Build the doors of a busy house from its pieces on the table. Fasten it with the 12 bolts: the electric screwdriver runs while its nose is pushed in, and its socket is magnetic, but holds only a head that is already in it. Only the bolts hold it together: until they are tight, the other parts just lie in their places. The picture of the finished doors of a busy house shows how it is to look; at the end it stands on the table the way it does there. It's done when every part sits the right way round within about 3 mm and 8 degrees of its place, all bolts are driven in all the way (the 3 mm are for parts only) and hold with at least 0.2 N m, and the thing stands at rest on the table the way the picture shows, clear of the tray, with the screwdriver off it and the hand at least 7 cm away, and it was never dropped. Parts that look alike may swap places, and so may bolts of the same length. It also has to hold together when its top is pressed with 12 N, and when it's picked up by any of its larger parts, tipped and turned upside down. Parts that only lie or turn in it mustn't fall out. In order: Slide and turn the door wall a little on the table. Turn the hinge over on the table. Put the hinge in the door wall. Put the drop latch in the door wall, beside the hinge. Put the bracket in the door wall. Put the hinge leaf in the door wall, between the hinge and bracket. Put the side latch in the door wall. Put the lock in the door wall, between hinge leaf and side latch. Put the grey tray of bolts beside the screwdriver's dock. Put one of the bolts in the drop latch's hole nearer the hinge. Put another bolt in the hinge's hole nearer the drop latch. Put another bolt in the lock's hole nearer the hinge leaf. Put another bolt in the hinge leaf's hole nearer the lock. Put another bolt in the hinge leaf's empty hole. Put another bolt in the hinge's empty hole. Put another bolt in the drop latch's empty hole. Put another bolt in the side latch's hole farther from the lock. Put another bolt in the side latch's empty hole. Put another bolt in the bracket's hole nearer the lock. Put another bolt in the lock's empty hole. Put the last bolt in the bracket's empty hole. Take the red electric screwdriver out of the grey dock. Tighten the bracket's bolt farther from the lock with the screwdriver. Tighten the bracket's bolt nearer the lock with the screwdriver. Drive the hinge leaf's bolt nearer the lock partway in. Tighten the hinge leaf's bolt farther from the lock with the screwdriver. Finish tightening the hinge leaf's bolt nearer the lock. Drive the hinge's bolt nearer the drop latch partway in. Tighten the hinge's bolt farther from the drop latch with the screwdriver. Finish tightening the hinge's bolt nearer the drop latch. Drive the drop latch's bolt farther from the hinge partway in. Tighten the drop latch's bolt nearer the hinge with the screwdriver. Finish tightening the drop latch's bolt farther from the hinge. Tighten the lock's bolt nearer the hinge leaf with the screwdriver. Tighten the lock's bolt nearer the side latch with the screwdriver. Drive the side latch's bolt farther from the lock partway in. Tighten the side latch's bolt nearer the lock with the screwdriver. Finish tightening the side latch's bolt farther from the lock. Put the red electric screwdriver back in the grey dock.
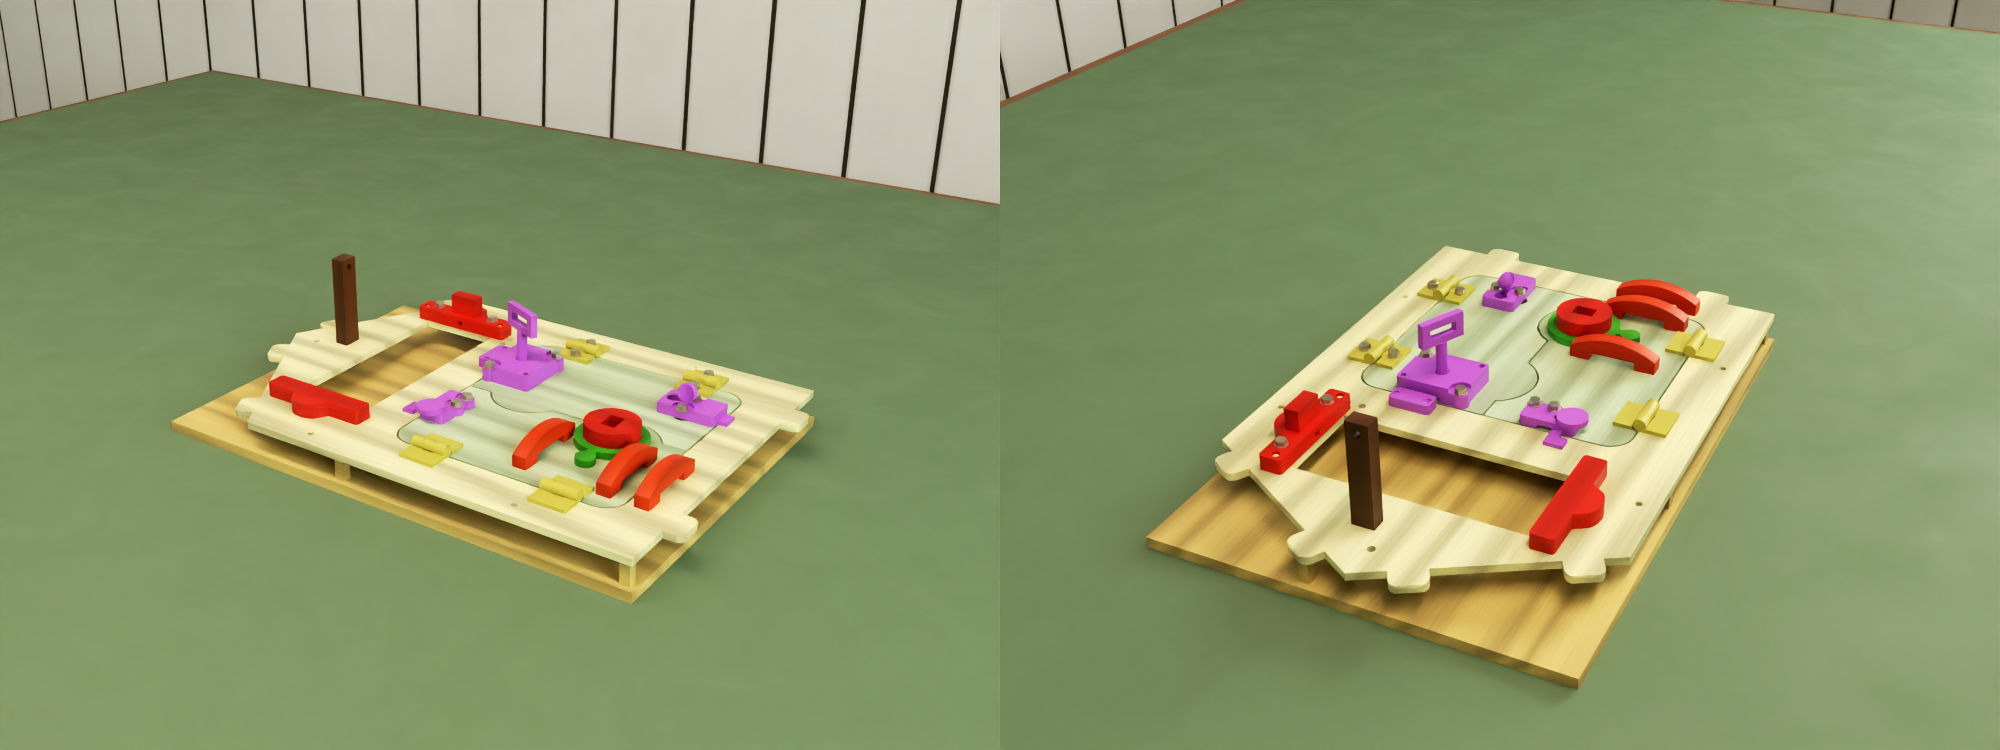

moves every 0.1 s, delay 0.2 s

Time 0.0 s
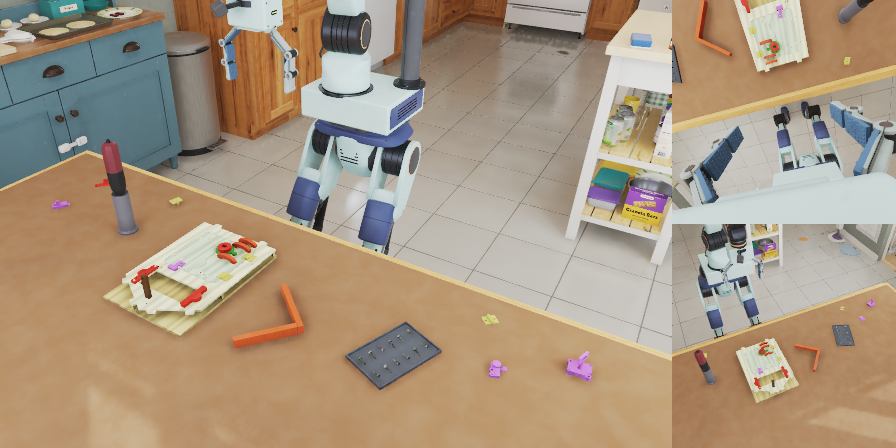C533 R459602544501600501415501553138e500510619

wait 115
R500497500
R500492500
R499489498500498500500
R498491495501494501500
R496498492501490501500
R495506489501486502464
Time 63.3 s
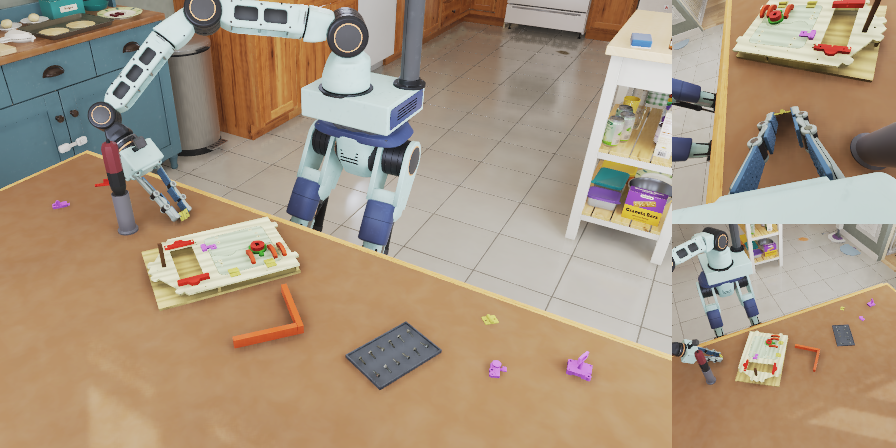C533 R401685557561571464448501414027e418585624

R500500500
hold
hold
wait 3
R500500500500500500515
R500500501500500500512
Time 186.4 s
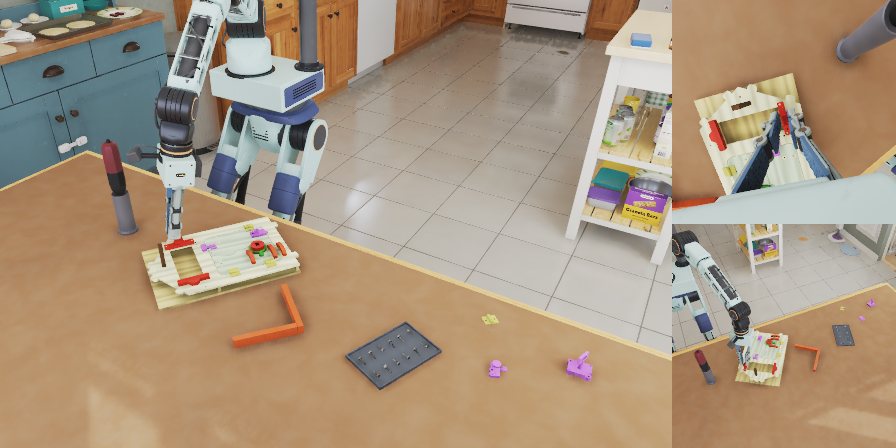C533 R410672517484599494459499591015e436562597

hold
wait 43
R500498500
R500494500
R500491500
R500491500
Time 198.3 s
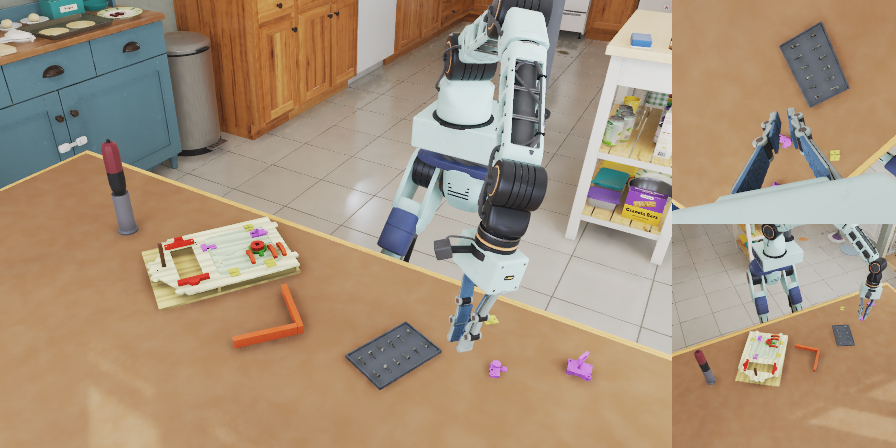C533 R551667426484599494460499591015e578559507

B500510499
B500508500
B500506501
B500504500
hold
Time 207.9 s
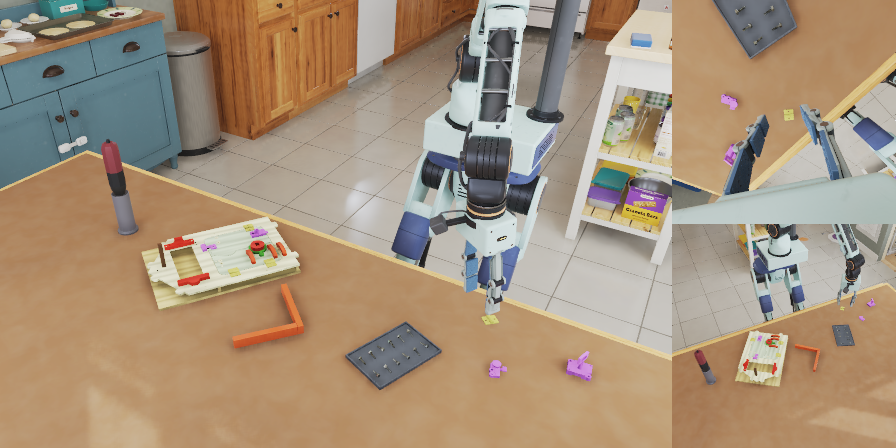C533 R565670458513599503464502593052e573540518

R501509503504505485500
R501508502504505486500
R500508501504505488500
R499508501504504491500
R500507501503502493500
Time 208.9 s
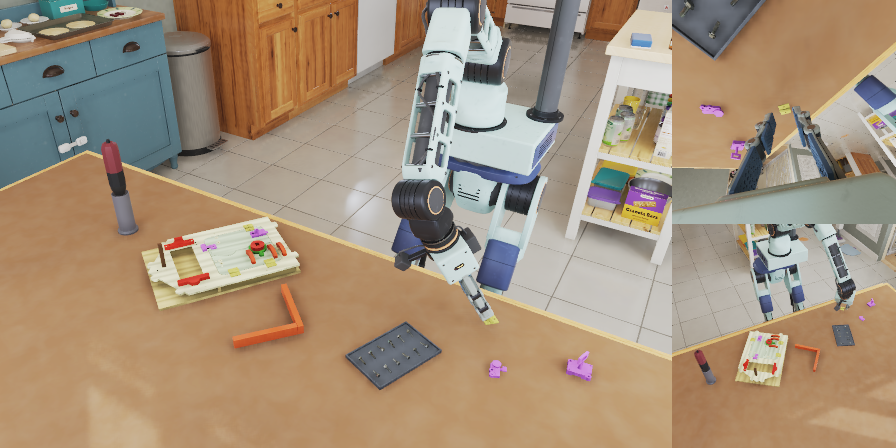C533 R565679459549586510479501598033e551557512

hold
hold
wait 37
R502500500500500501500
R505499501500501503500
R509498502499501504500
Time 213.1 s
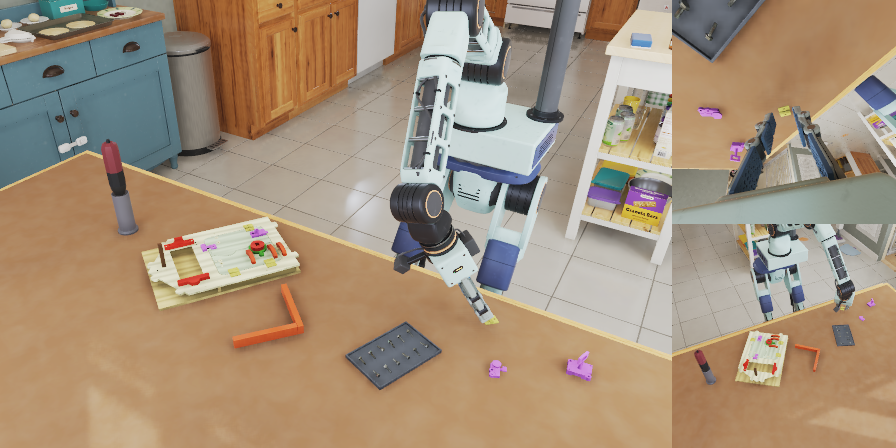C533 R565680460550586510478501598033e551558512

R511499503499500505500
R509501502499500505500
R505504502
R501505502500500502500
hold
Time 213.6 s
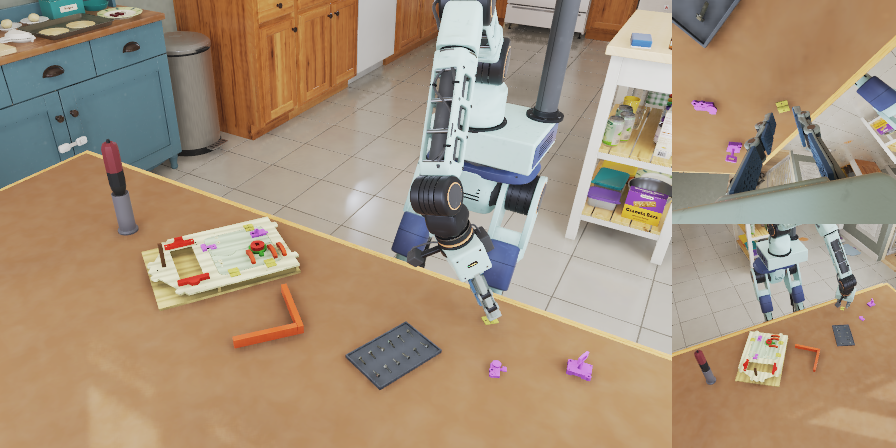C533 R570680461543590509479501598033e557553512

R501501500500500500500
hold
hold
hold
hold
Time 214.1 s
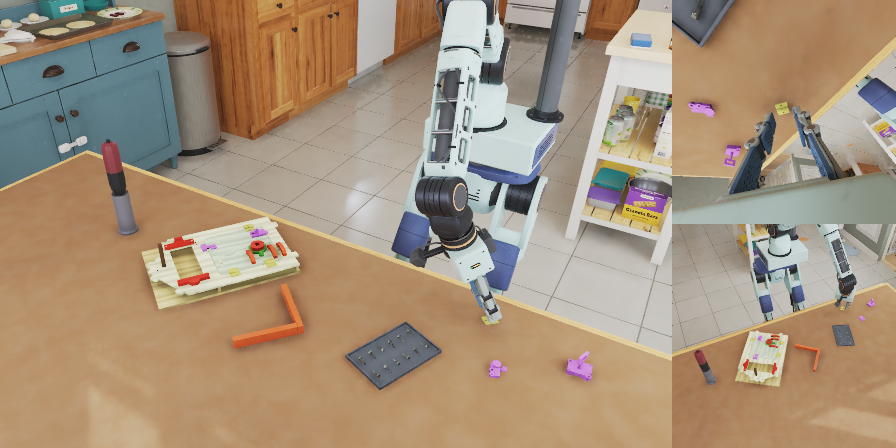C533 R570681461542590508479501598033e557553512

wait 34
R502501500500500502500
R504503500499500504500
R505504500499500504500
R504504500499500504500
R503504500499500504500
R503504501
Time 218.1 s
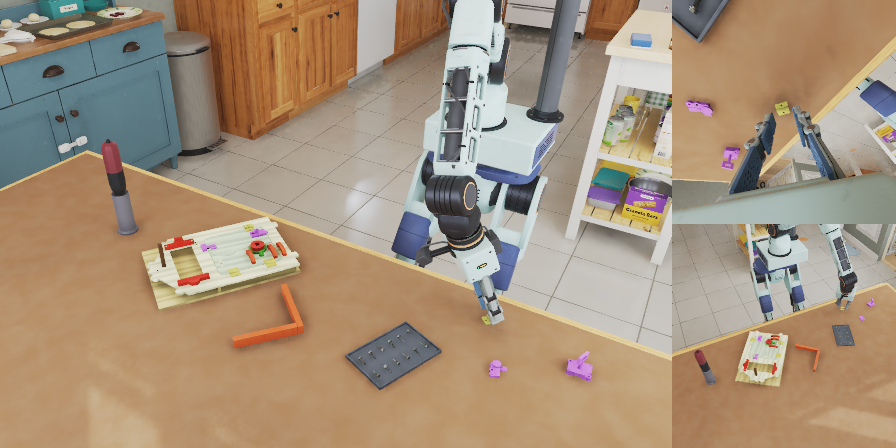C533 R571682461538592507479501598033e560552512

R502504500500500501500
R502505500
hold
hold
hold
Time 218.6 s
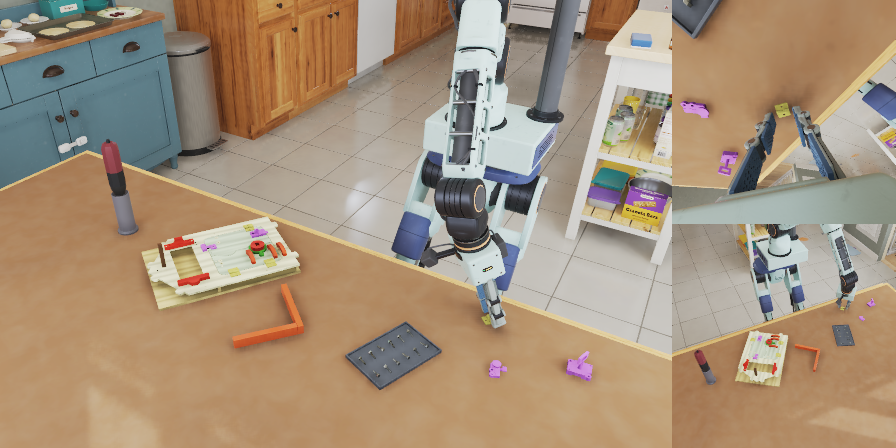C533 R573684461535593507479500598033e562552511

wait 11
R500501501
hold
R501502501
hold
R500502500
hold
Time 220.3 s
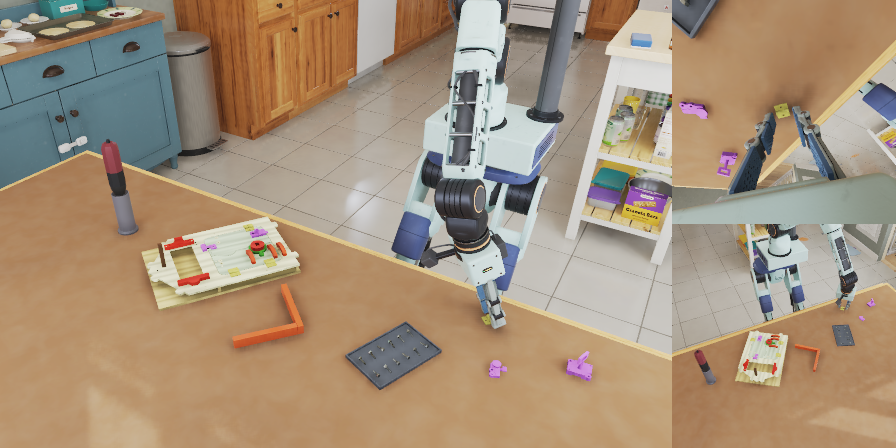C533 R573685462535593507479500598033e562552511

R500502500
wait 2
R500502500500500501483
hold
R499501501
hold
R500501501
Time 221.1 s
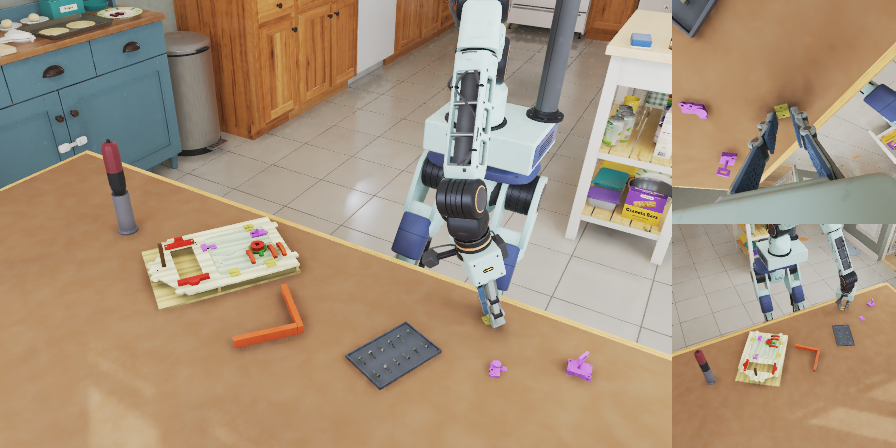C533 R573685462534594506479501598021e562552511

hold
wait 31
R500496500
R499491501
R492485504500497500500
R482482508499494501500
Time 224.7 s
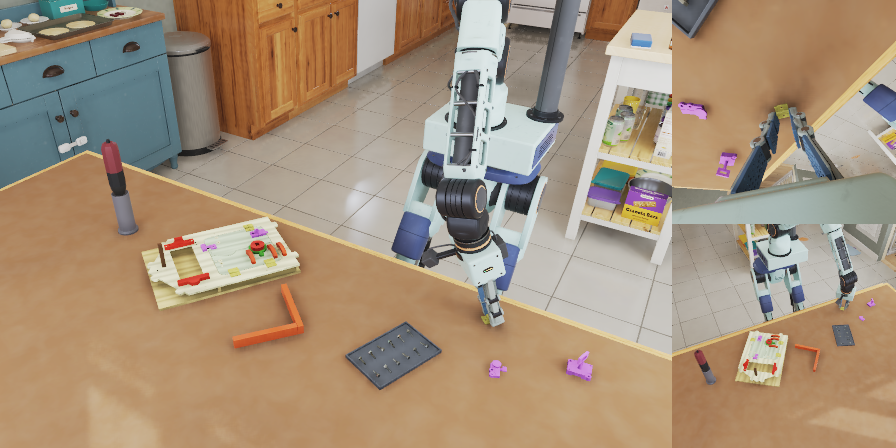C533 R573685462534594507479501598021e562551511

R471483513498490502500
R463485518498486502500
R457489520498484502500
R455491521499484503500
R456492521499484503500
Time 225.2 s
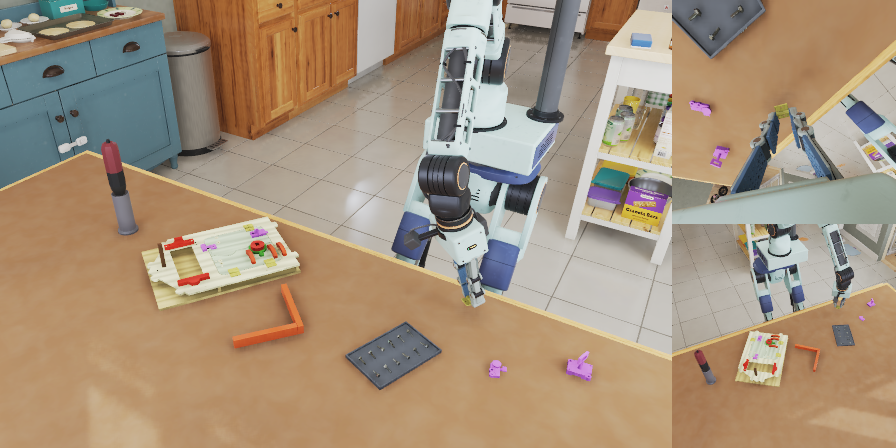C533 R561676467531595509465503594021e559545517

R457491521499484503500
R455492521499484503500
R455493520499484503500
R455494520499483502500
R455495521500483502500
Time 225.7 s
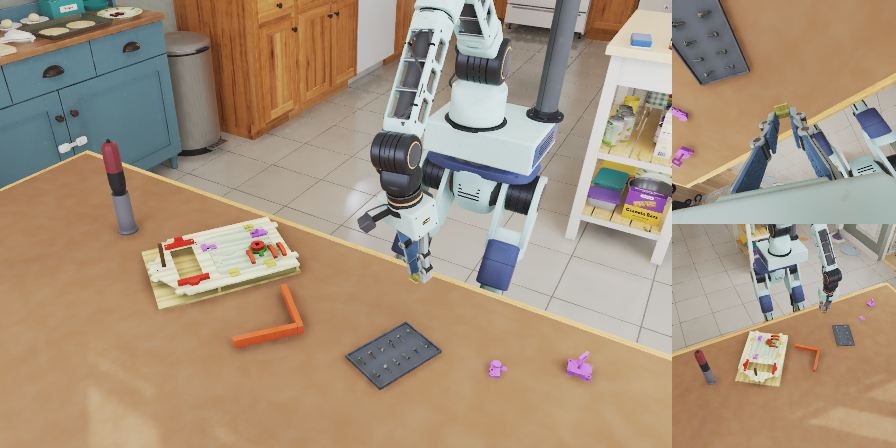C533 R536671479523596514438504578021e551542524

R454496522500484502500
R454496523500484502500
R454497523500483502500
R454498521501483502500
R454499520501484502500
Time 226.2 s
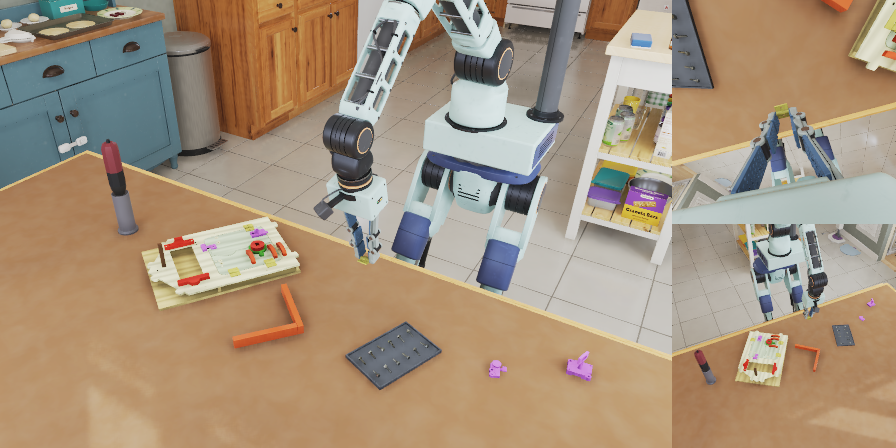C533 R511668490515597518417503555021e542542530

R453499520501484502500
R454498520501483502500
R455498520502483501500
R456500521502484501500
R457501522502484501500
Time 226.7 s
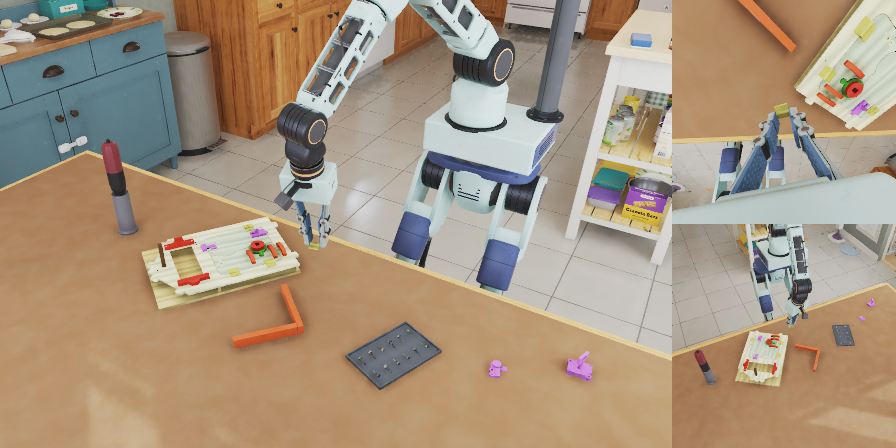C533 R486667501506597523403500526021e532546535

R456501522502484501500
R455502520503484501500
R454503521503483501500
R454504521503483501500
R456505521503484501500
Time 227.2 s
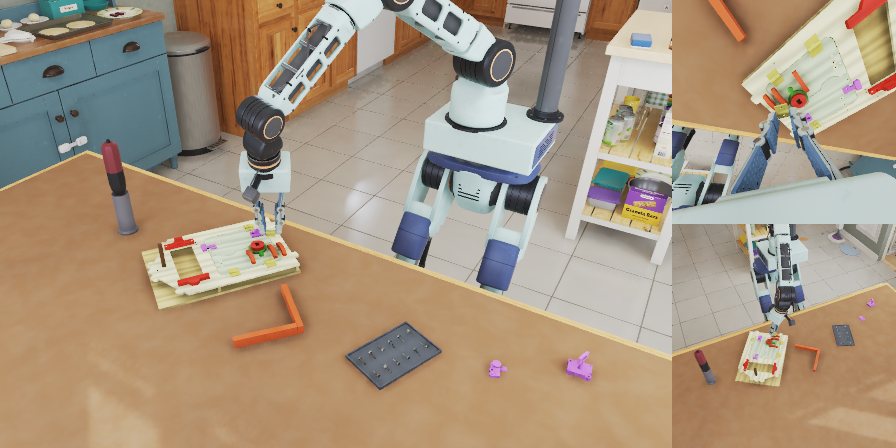C533 R459668514498596528400500492021e520555540

R459506520503485501500
R465507516503488501500
R473507512502490501500
R481509508502493501500
R487510505501495501500
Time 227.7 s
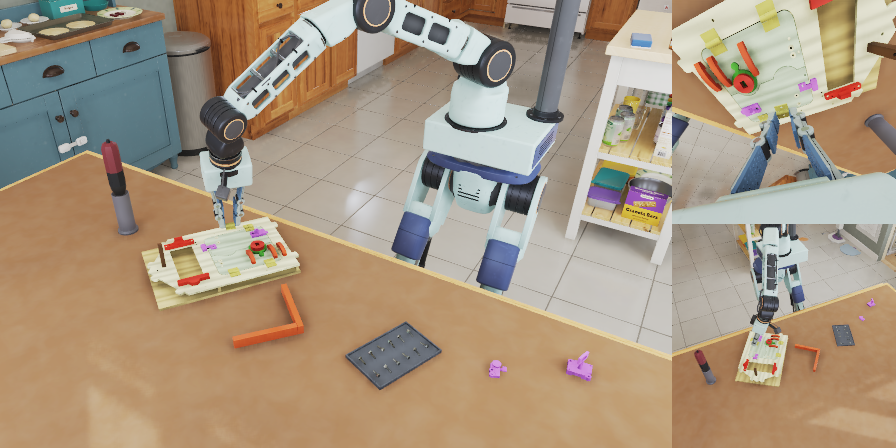C533 R437671524490594531406501465021e511566544

R493510502
R498508500
R500505500
hold
hold
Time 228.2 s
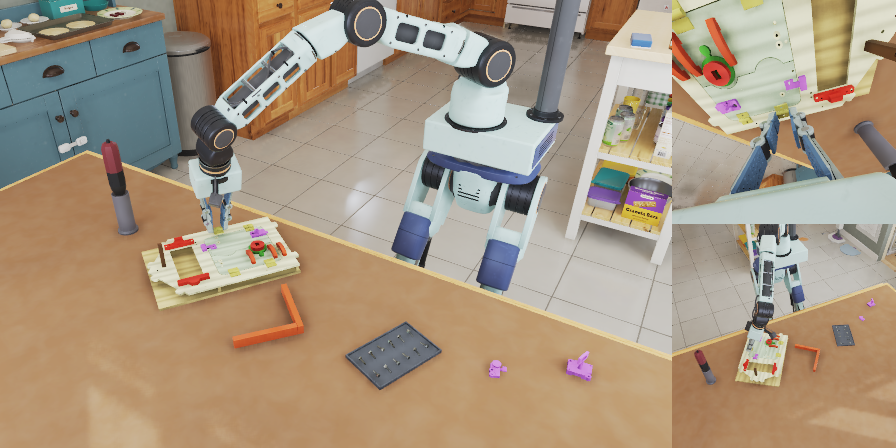C533 R432676526487594532409501460021e510570544

hold
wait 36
R499502500
R497504501501500499500
R495505502501499499500
R495505503
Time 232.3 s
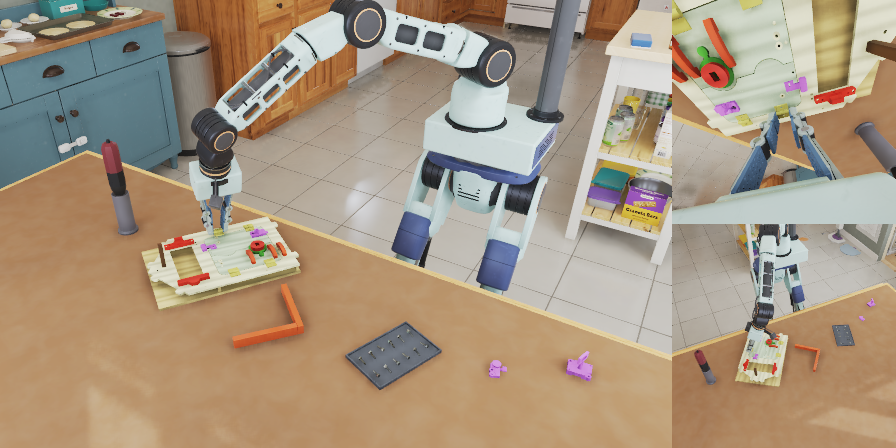C533 R432677526487594532408501460021e509571544

R497503502
R498502500
hold
hold
hold
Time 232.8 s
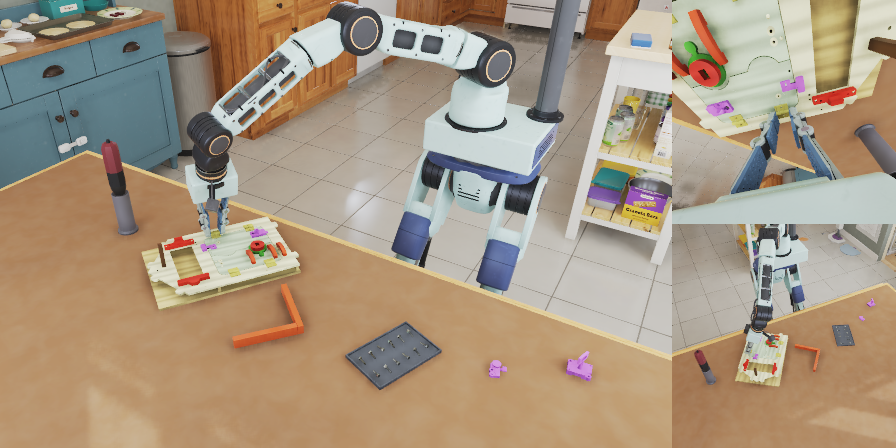C533 R430679527488594532409502459021e508574544

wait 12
R500500501500500501500
R500500501500500502500
hold
hold
hold
hold
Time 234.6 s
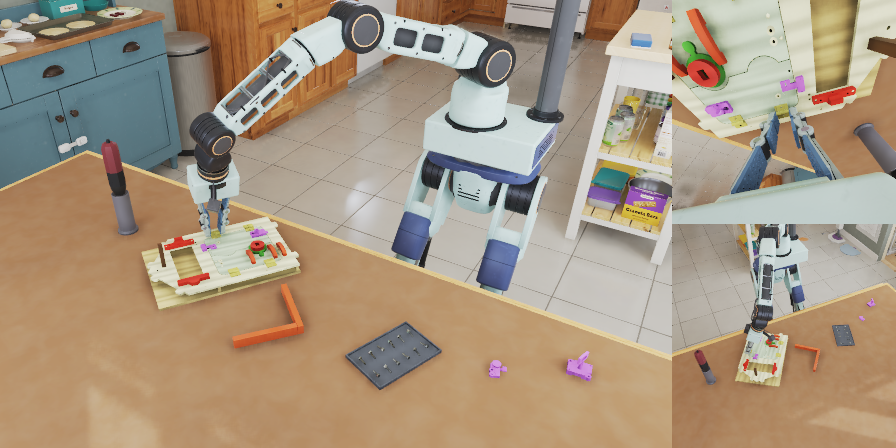C533 R430679527486594532409500459021e509573544

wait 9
R500501500
R500502500
R500502500
R500501500
hold
hold
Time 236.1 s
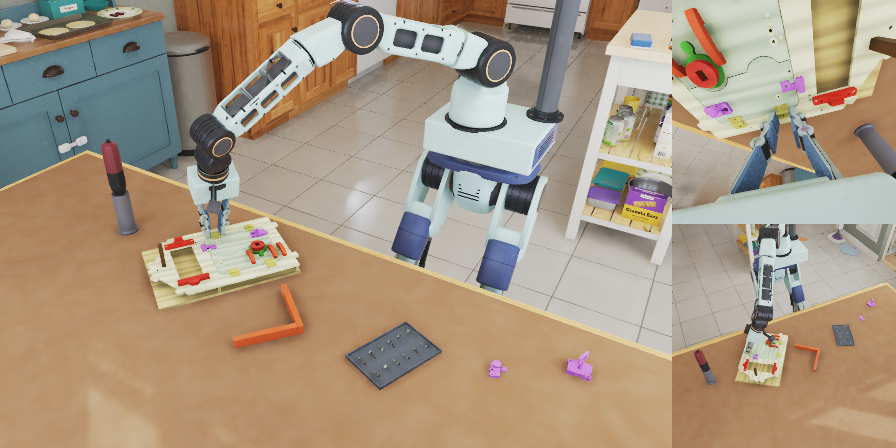C533 R430680527486594532409500459021e508573544

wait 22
R500500500500500500515
R500500500500500500508
hold
hold
R500499500
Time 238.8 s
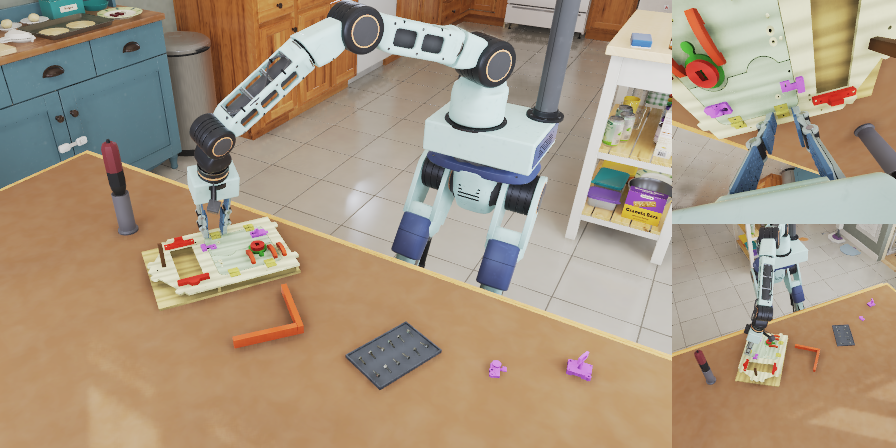C533 R430679527486594532409500459029e508573544

R500495499
R501491498
R502490498
R502491498
R501492497
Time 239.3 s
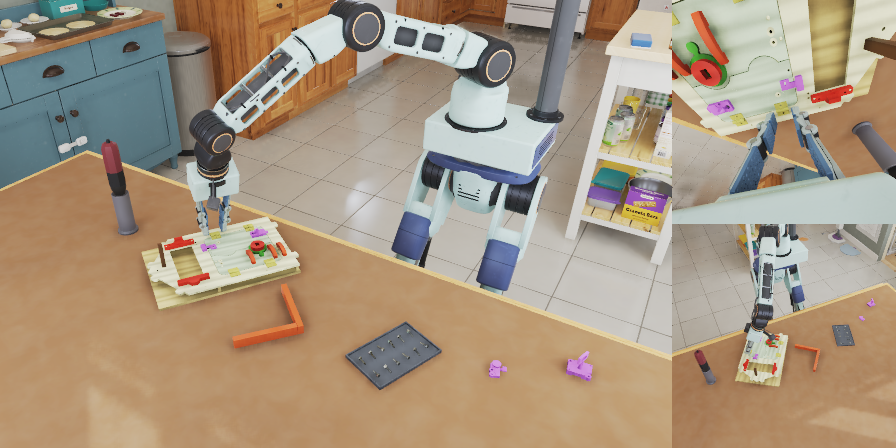C533 R430677527486594532409500459029e509572544

R501494498
hold
hold
hold
hold
hold
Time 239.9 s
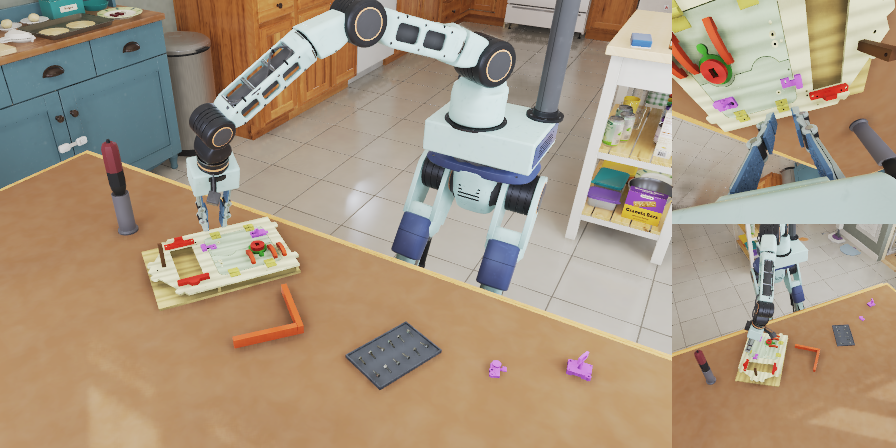C533 R431674526486594532409500459029e510570544

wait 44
R500499500
R500495500
R501490499500500500531
R506487494
R514485487499500499500
R526486479498500499500
R536489474498500499500
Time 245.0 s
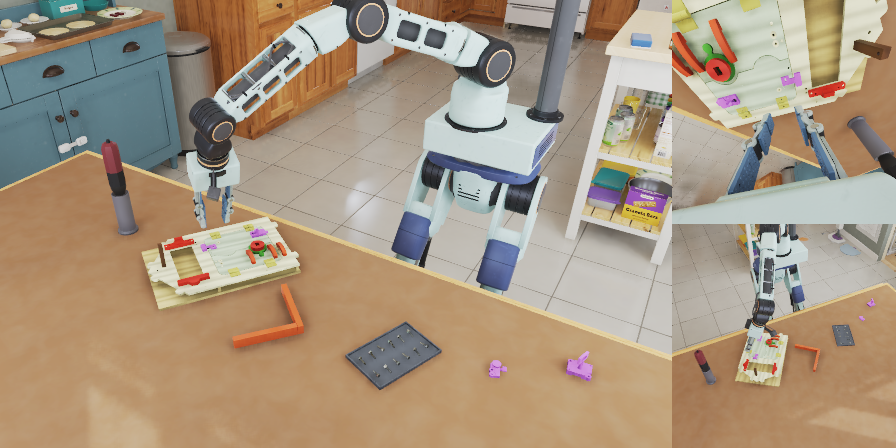C533 R432670525486594532409500459047e511567543

R539492471498500498500
R539495469498500498500
R539497468497500498500
R540498468497500498500
R540498469497500498500
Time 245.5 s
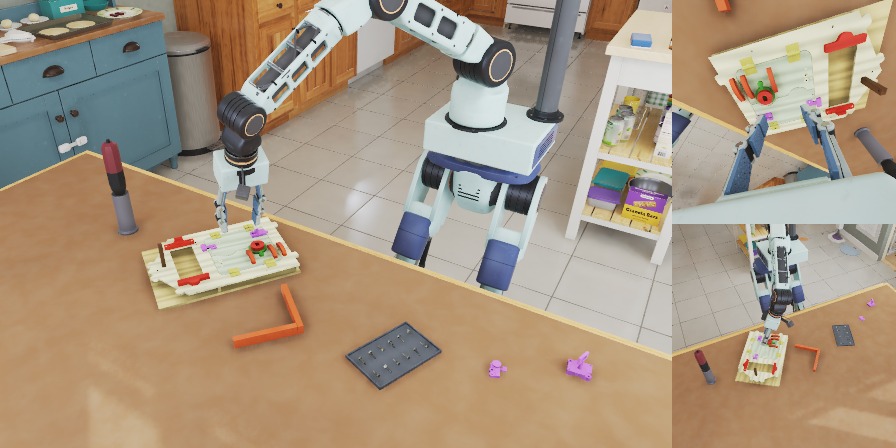C533 R450665511488595528409500459060e520556539

R540499469498500498500
R540500469498500498500
R541501468497500498500
R542501469497500498500
R541501469497500498500
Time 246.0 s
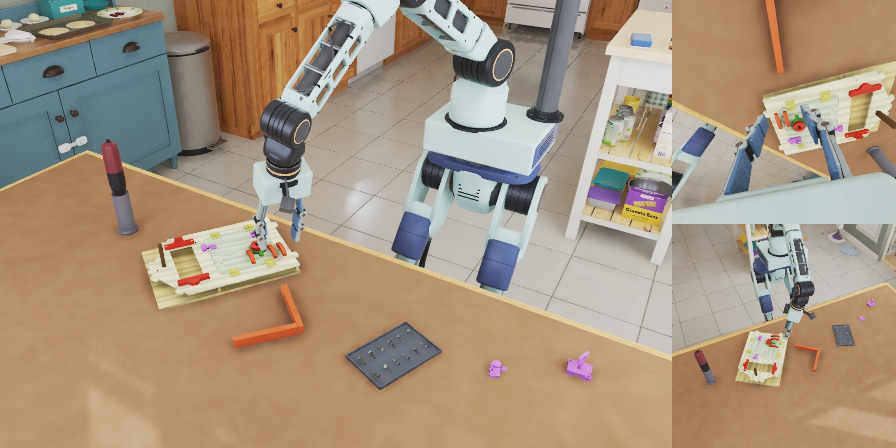C533 R475664492490597523409501458060e531549533

R540500469497500498500
R540501469498501498500
R540501468497500498500
R539502468497500499500
R539501469497500499500
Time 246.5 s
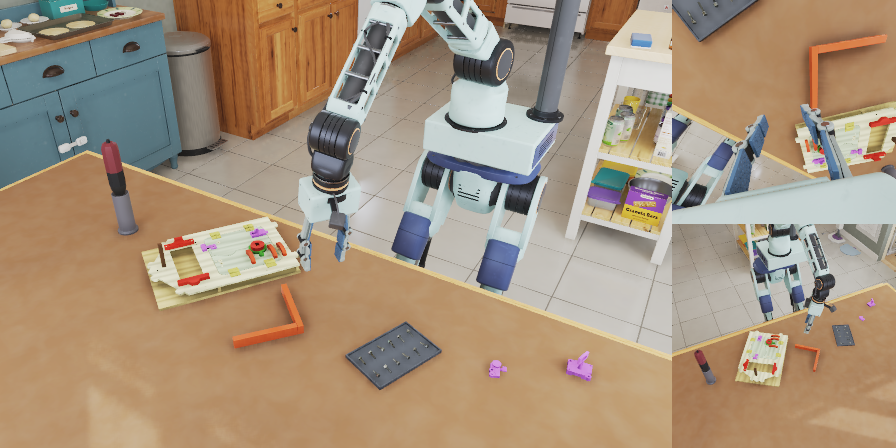C533 R495664477493598519409501459060e538547527

R540501468497500498500
R540502469497500498500
R540504470497500498500
R540504470497500498500
R539502471497500499500
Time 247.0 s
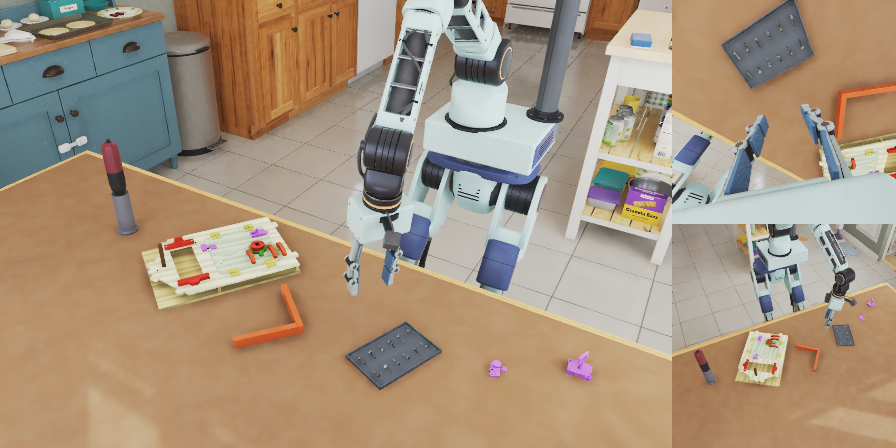C533 R519665458496599513409501459060e548549519

R540502470497500499500
R539501468497500498500
R538502468497500498500
R538503467497500499500
R538504469497500499500
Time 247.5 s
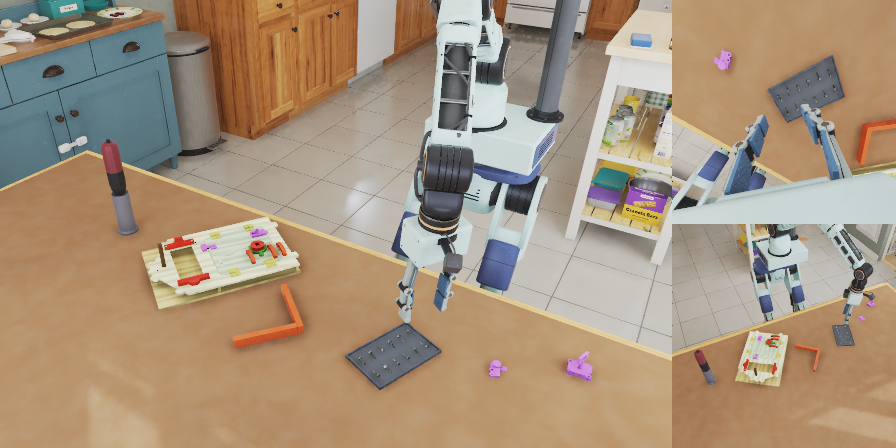C533 R539666443498600509409502459060e555553513

R537504470497500498500
R532503475497500499500
R527502480498500499500
R521501485498500499500
R515501488
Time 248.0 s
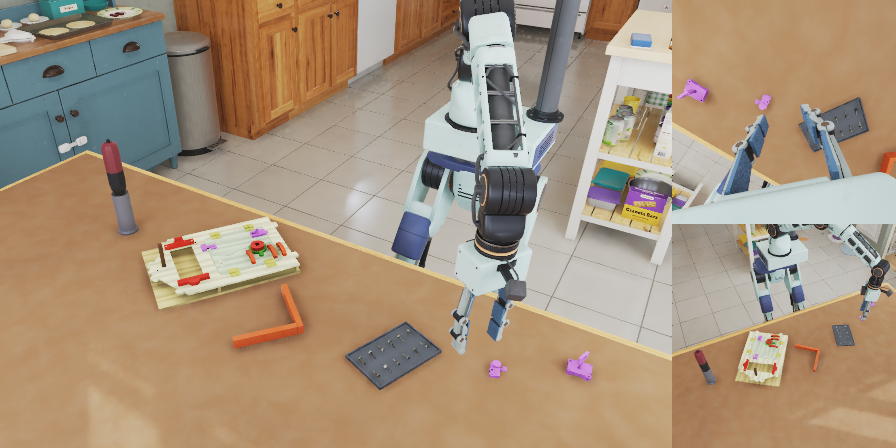C533 R559668427500600504409502459060e564562504

R510500491
R508501494499500500500
R505501496
hold
hold
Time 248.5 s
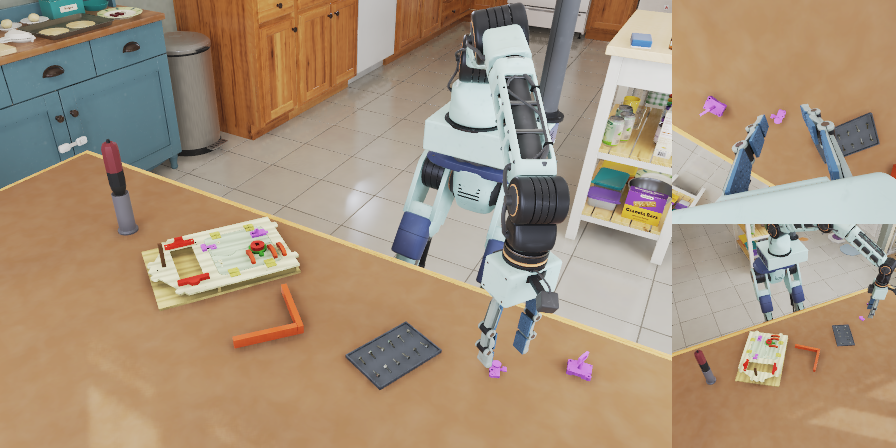C533 R568669421501600503409502459060e569566501

hold
hold
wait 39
R500500501500501500500
R500502502500503500500
R500503502500507500500
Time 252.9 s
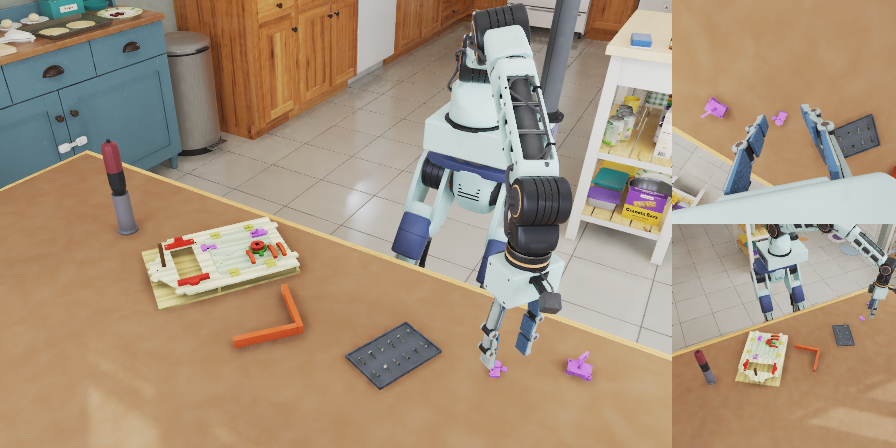C533 R568669421501600502409502460060e569566501

R500504503500510499469
R500506504499513500500
R498509505500517500500
R499509504500518500500
R499510505500518500500
